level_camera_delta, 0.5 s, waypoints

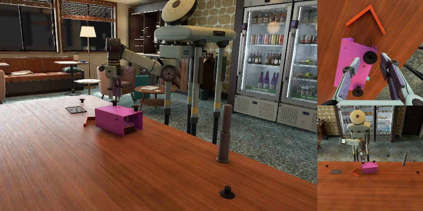R -223 254 1262, -1 100 1, 36 -1 93, 54. Base. Camera 419, 1 24 97, 100 -2 0

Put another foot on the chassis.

R394498661499558500504 B500500500
